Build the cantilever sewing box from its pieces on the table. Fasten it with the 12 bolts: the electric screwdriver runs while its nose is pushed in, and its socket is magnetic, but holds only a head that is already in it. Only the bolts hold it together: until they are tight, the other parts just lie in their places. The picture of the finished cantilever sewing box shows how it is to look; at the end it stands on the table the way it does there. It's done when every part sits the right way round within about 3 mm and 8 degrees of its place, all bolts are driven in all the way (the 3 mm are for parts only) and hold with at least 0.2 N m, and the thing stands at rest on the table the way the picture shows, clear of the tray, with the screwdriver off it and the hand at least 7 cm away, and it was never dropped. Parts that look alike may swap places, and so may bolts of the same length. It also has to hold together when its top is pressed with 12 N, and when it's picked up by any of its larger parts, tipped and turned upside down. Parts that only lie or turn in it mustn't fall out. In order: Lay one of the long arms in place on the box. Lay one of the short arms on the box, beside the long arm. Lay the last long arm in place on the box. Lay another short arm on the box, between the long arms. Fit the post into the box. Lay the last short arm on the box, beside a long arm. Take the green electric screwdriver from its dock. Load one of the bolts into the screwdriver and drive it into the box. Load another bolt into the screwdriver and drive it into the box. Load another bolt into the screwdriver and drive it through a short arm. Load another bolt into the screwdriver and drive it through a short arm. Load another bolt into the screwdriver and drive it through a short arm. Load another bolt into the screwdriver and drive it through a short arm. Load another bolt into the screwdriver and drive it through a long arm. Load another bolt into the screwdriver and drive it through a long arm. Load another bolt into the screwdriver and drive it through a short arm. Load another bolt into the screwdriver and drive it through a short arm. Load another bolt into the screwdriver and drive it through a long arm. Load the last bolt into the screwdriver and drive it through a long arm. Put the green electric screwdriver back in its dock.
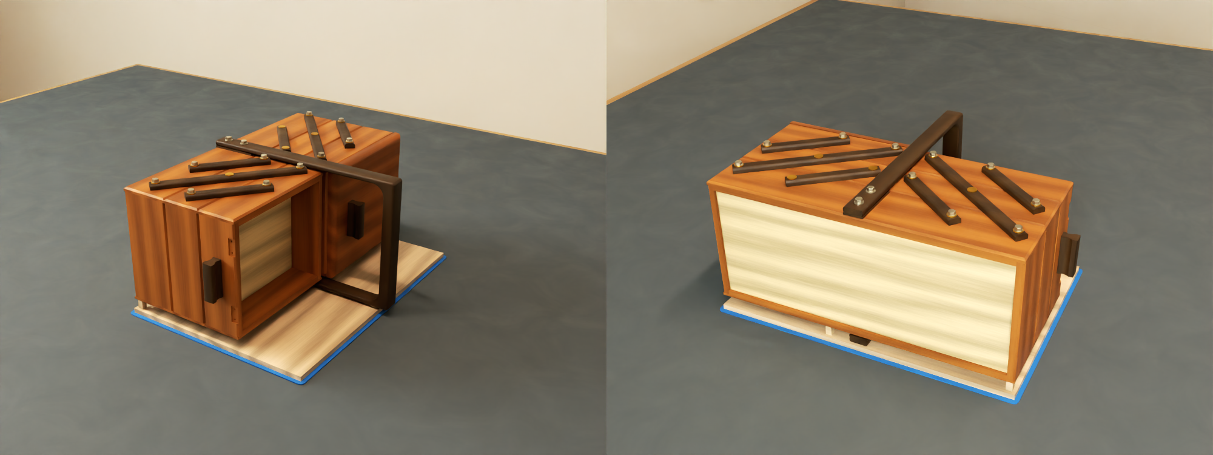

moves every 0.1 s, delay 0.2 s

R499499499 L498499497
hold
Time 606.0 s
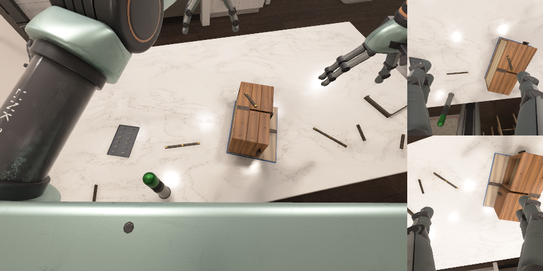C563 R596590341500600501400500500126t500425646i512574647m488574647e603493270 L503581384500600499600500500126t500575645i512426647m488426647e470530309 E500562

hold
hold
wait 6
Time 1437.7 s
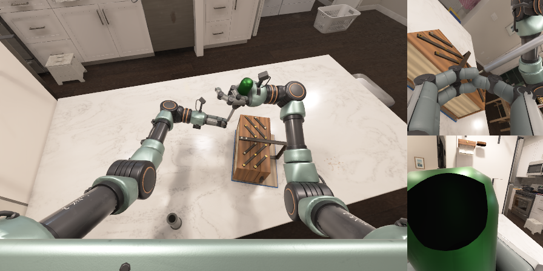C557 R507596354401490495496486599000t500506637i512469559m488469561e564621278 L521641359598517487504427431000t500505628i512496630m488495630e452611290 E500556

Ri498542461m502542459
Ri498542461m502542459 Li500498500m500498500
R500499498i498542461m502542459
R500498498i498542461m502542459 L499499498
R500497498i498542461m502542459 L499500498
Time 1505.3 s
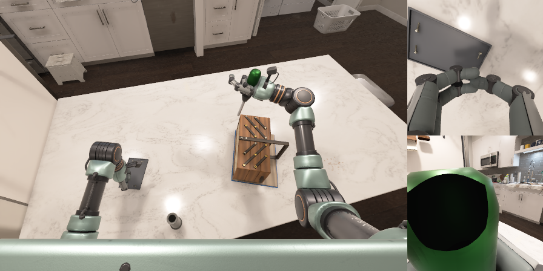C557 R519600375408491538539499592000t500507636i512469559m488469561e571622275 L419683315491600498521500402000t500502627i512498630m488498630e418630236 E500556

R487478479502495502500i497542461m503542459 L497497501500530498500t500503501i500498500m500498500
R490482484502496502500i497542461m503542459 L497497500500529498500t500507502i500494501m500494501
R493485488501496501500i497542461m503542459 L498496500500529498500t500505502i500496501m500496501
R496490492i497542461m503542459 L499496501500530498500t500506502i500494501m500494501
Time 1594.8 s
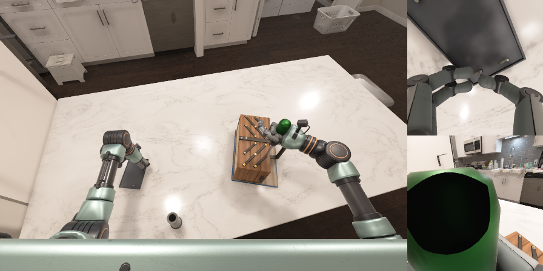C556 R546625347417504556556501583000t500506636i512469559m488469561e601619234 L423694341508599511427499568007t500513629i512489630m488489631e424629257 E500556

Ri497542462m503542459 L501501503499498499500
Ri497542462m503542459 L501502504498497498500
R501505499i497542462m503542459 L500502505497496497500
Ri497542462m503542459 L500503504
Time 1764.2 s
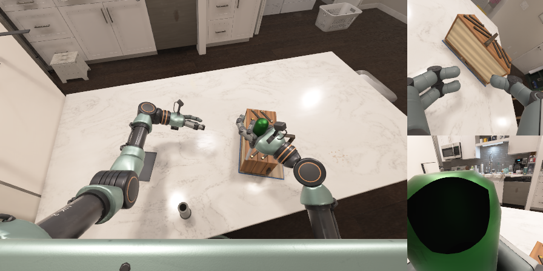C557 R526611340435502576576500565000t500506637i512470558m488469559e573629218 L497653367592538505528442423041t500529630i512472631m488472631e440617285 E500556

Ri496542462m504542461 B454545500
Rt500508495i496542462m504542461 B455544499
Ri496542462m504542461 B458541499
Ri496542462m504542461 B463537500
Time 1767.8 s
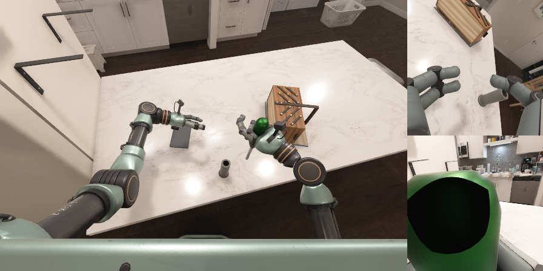C556 R526611340435502576576500565000t500506636i512470558m488469559e573629219 L497653368592538505528442423041t500529630i512472631m488472631e441616286 E500556

R476504497499482499500i496542462m504542461
R473505495499479499500i496542462m504542461
R472505495499476499500i496542462m504542461
R472506495499476500500i496542462m504542461
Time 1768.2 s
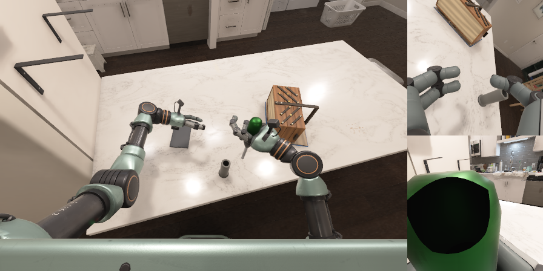C556 R519612340423503564564500577000t500506636i512470558m488469559e570631225 L497653368592538505528442423041t500529630i512472631m488472631e441616286 E500556

R475511494500478500500i496542462m504542461
R480516494500482500500i496542462m504542461
R488521496499489499500i496542462m504542461
R495522498499495499500i496542462m504542461
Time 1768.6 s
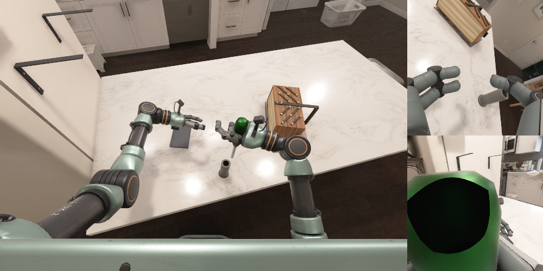C557 R507616337407502536536501593000t500506636i512470558m488469559e563633238 L497653368592538505528442423041t500529630i512472631m488472631e441616285 E500556

R499519498i496542462m504542461
R500513498i496542462m504542461
R500506498500500498500i496542462m504542461
R500501498i496542462m504542461
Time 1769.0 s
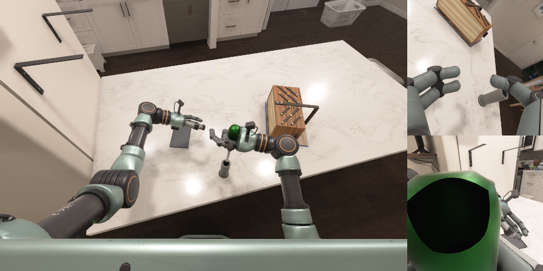C557 R503626336403502525525501597000t500506636i512470558m488469559e560633241 L497653368592538505528442423041t500529630i512472631m488472631e441616285 E500556

Ri496542462m504542461
Ri496542462m504542461
Ri496542462m504542461
Ri496542462m504542461
Ri496542462m504542461
Ri496542462m504542461
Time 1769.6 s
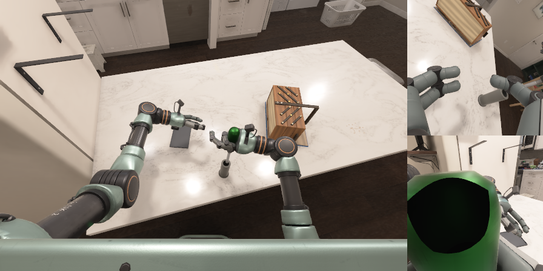C557 R503628336403502525525501597000t500506636i512470558m488469559e560633241 L497653368592538505528442423041t500529630i512472631m488472631e441616285 E500556

Ri496542462m504542461
Ri496542462m504542461
Ri496542462m504542461
Ri496542462m504542461
Ri496542462m504542461
Ri496542462m504542461
Ri496542462m504542461
Ri496542462m504542461
Ri496542462m504542461
Ri496542462m504542461
Ri496542462m504542461
Ri496542462m504542461
Ri496542462m504542461
Ri496542462m504542461
Ri496542462m504542461
Ri496542462m504542461
R500499499i496542462m504542461
R499501500i496542462m504542461
R498503500t500507496i496542462m504542461
R498505500i496542462m504542461
R499508500i496542462m504542461
R499510500i496542462m504542461
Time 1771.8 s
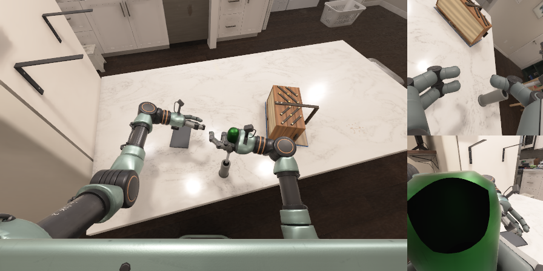C557 R503629336403502525525501597000t500507636i512470558m488469559e560633241 L497653368592538505528442423041t500529630i512472631m488472631e441616285 E500556

R500515499i496542462m504542461
R501522498i496542462m504542461
R501528498i496542462m504542461
R500531498i496542462m504542461
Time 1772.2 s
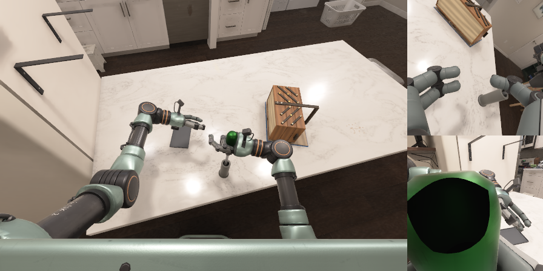C557 R503635337403502525525501597000t500507636i512470558m488469559e559633241 L497653368592538505528442423041t500529630i512472631m488472631e441616285 E500556

R500530499i496542462m504542461
R501525499i496542462m504542461
R501519499i496542462m504542461
R501514499i496542462m504542461
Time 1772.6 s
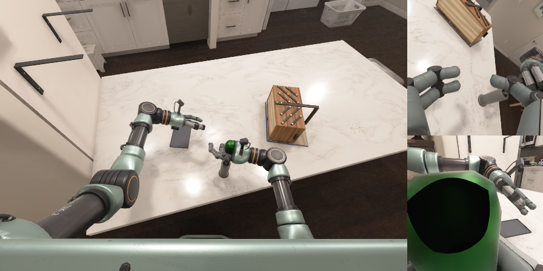C557 R503649336403502525525501597000t500507636i512470558m488469559e559633242 L497653368592538505528442423041t500529630i512472631m488472631e441616285 E500556

R500507499t500506497i496542462m504542461
Ri496542462m504542461
Ri496542462m504542461
R500498499i496542462m504542461
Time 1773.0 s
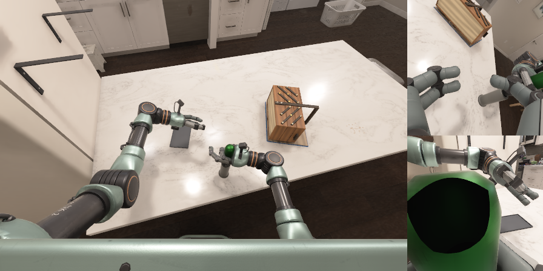C557 R503655336403502525525501597000t500507636i512470558m488469559e559632244 L497653368592538505528442423041t500529630i512472631m488472631e441616285 E500556

Ri496540463m504542461
Ri496540462m504542461
R500500499i496540462m504542461
R500502499i496540462m504542461
R499503499i496540462m504542461
R499503499t500507498i496540462m504542461
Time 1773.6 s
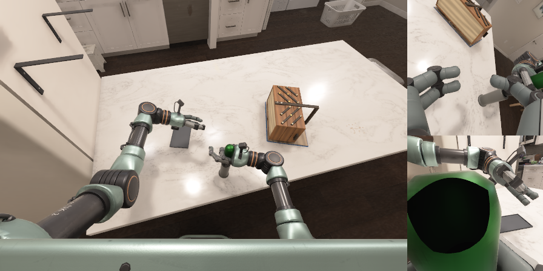C557 R503654336403502525525501597000t500506636i512470558m488469559e559632244 L497653368592538505528442423041t500529630i512472631m488472631e441616285 E500556

R500503500i496539460m504542461
R500503499i495539460m504542461
R500503499i495539460m504542461
R500504500i496542462m504542461
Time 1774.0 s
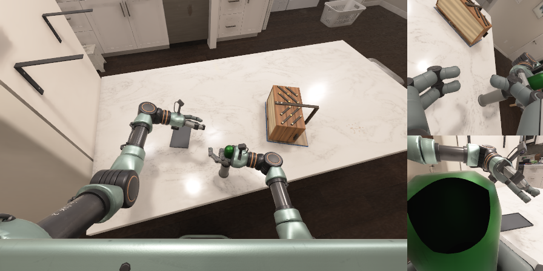C557 R503657337403502525525501597000t500506637i512470558m488469559e559632244 L497653368592538505528442423041t500529630i512472631m488472631e441616285 E500556

R500503500t500508496i496542462m504542461
R500499499500500499500i496542462m504542461
Rt500508495i496542462m504542461
R501498499i496542462m504542461
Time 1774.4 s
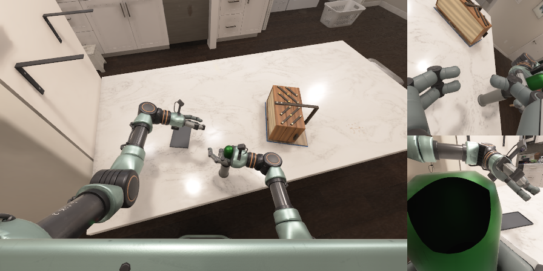C556 R503658337403503526526501597000t500505638i512470558m488469559e559633245 L497653368592538505528443423041t500529630i512472631m488472631e441616286 E500556

Rt500508495i496542462m504542461
Rt500508496i496542462m504542461
Ri496540463m504542461
Ri496540462m504542461
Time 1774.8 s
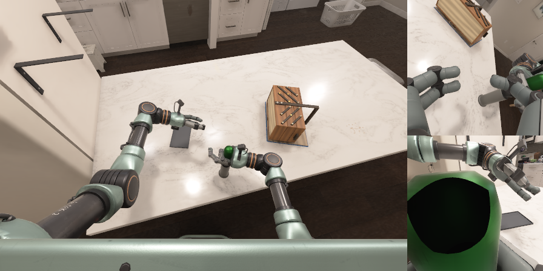C557 R503657337403503526526501597000t500506636i512470558m488469559e559632244 L497653368592538505528442423041t500529630i512472631m488472631e441616286 E500556

R501499500501500501500t500500499i500521465m500522463
Rt500500501i500516469m500518467
R500500499i500508489m500508486
R500500499500499499500t500500504i500507514m500507512
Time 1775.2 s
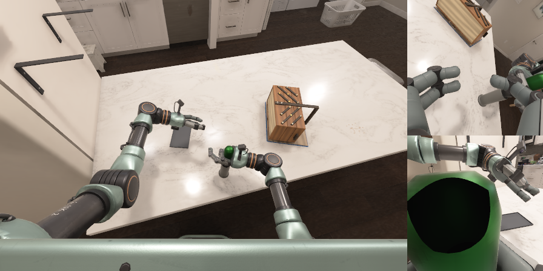C556 R503657337403502526526501597000t500506636i512469558m488469559e559632244 L497653368592538505528442423041t500529630i512472631m488472631e441616286 E500556

Rt500496507i500520536m500519534
Rt500498505i500541548m500539545
Rt500497503m500539543
Rt500495503i500544540m500541539
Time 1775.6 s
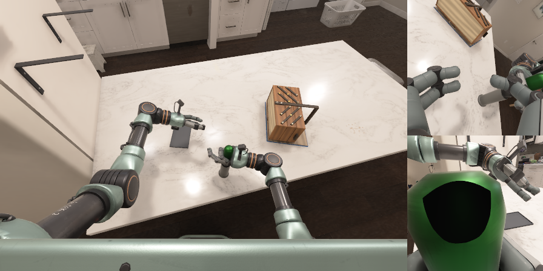C556 R503657337403503526526501597000t500507641i512469568m488469568e559632245 L497653368592538505528442423041t500529630i512472631m488472631e441616286 E500556

Ri500548539m500545539
Rt500490506i500553539m500550540
Ri500555539m500554540
Rt500487507i500531536m500534538
Rt500496505i500524545m500528547
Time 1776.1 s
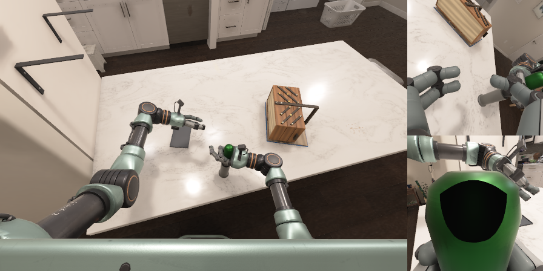C556 R503657337404503526526501596000t500517638i512473571m488473571e559633244 L497653368592538505528442423041t500529630i512472631m488472631e441616286 E500556

Rt500509501i500516557m500515555
Rt500522492i500521573m500520573
Rt500528485i500531579m500530579
Rt500535480i500530576m500531576
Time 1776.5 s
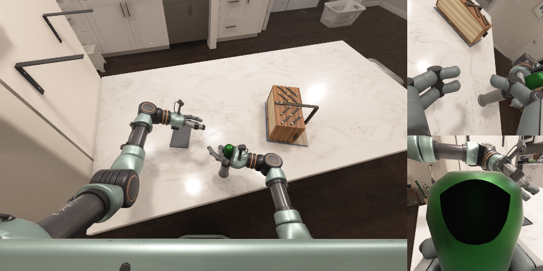C556 R503657337404503526527501596000t500510646i512471576m488471576e559633244 L497653368592538505528442423041t500529630i512472631m488472631e441616286 E500556

Rt500538479i500542578m500543577
Rt500541478i500560578m500560578
Rt500542479i500556577m500556576
Rt500542479i500562576m500561576
Rt500544479i500566576m500565576
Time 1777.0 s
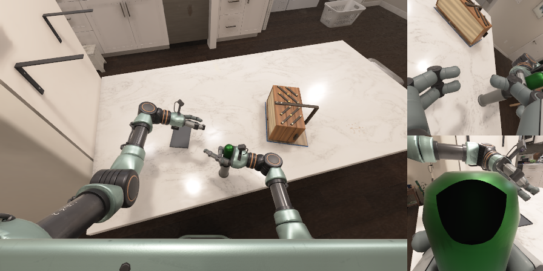C556 R503657337404503526526501596000t500496653i512461582m488461582e559633244 L497653368592538505528442423041t500529630i512472631m488472631e441616286 E500556

Rt500547478i500571576m500571576
Ri500566575m500566576
Ri500570575m500570576
Ri500574575m500574575
Ri500580574m500580575
Ri500575575m500575575
Ri500579574m500579575
Rt500548476i500583574m500583574
Rt500553471i500589572m500589573
Rt500550471i500582554m500584573
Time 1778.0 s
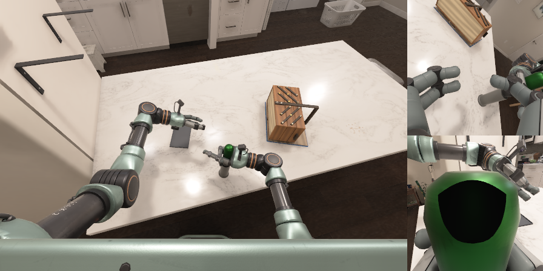C556 R503657337404503526526501596000t500492654i512462584m488462583e559633244 L497653368592538505528442423041t500529630i512472631m488472631e441616286 E500556

Ri500557508m500583552
Rt500526479i500534498m500568514
Rt500525479i500512498m500557505
Rt500523479i500500499m500547501
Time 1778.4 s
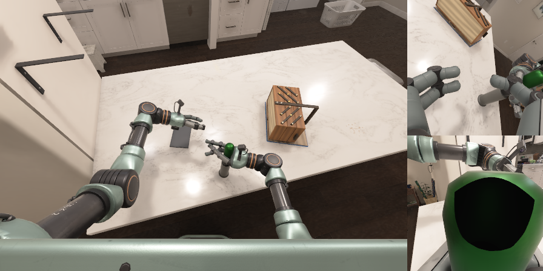C556 R503657337404503527527501596000t500525641i512541657m488496650e559633244 L497653368592538505528442423041t500529630i512472631m488472631e441616286 E500556

Ri500493501m500545499
Rt500520482i500489502
Rt500518483i500486502
Rt500517484i500483502m500535497
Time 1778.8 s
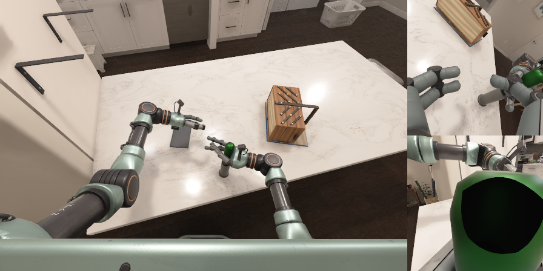C556 R503657337404503526526501596000t500533635i512550656m488520657e559633244 L497653368592538505528442423041t500529630i512472631m488472631e441616286 E500556

Rt500516485i500480501m500533498
Rt500516486i500481501m500531498
Rt500515487i500474500m500531499
Rt500501499i500472499m500495499
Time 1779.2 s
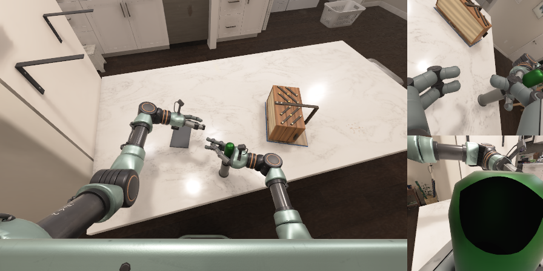C556 R503657337404503527527502596000t500534634i512543657m488521657e559633244 L497653368592538505528443423041t500529630i512472631m488472631e441616286 E500556

Rt500481512i500488500m500509501
Rt500448520i500514497m500528499
Rt500416517i500530494m500553494
Rt500401507i500533491m500561491
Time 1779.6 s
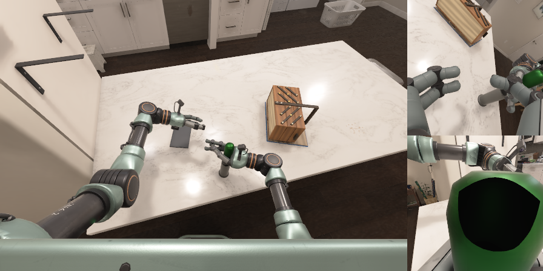C556 R503657337404503527527501596000t500529638i512535657m488514656e559633244 L497653368592538505528442423041t500529630i512472631m488472631e441616286 E500556

Ri500521493
Ri500511495m500521493
Rt500487495i500509496
hold
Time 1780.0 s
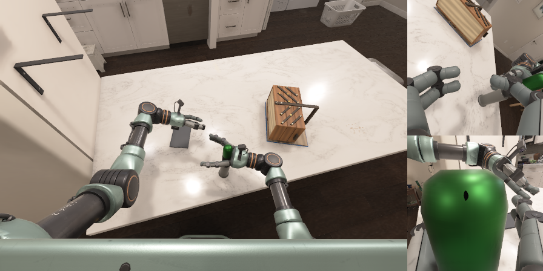C557 R503657337403503526526501597117t500433649i512566650m488569649e559632244 L497653368592538505528442423041t500529630i512472631m488472631e440616286 E500556

Rt500497498
R500499499t500498499
R503499499t500499500
R507499497
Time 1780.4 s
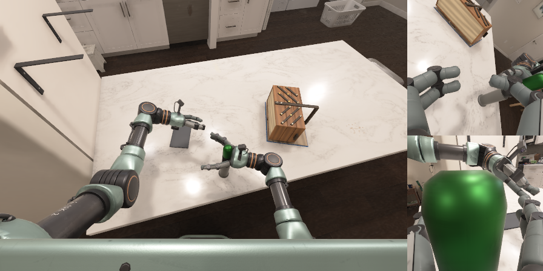C556 R503657337403503526526501597126t500425646i512573647m488573647e559632245 L497653368592538505528442423041t500529630i512472631m488472631e441616286 E500556

R514499495
R522499493
R531498491
R537499489
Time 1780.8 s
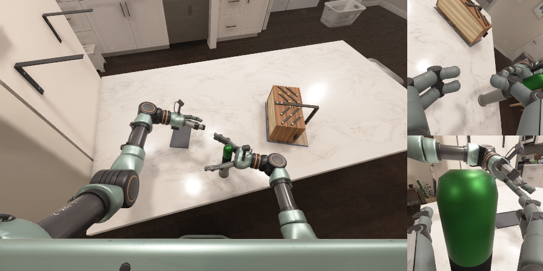C557 R508657335403503525525501597126t500425646i512573647m488573647e562632244 L497653368592538505528442423041t500529630i512472631m488472631e441616286 E500556

R539498489
R538497491
R535498491
R528499492
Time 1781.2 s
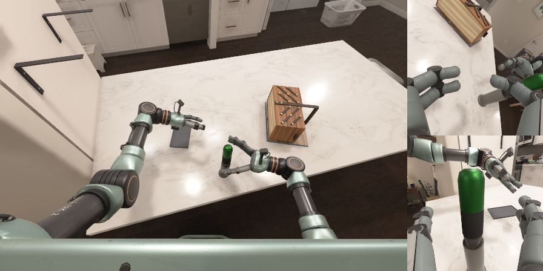C556 R524657332403503525525501597126t500425646i512574647m488573647e574631240 L497653368592538505528442423041t500529630i512472631m488472631e440616286 E500556

R519500493
R511500494
R504499496
hold
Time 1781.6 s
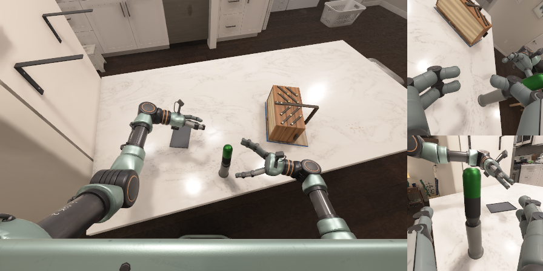C556 R535657329403503525525501597126t500425646i512574647m488573647e584628238 L497653368592538505528442423041t500529630i512472631m488472631e440616286 E500556

hold
hold
hold
hold
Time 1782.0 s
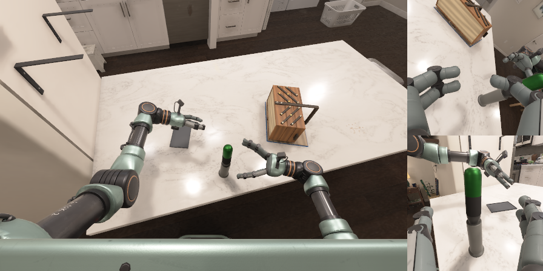C556 R536657328403503525525501597126t500425646i512574647m488573647e585628238 L497653368592538505528442423041t500529630i512472631m488472631e441616286 E500556

hold
hold
hold
hold
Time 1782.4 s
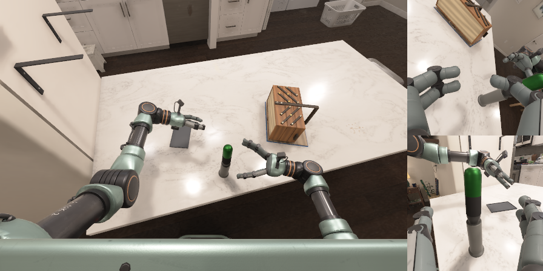C556 R536657328403503525525501597126t500425646i512574647m488573647e585628238 L497653368592538505528442423041t500529630i512472631m488472631e440616286 E500556

done
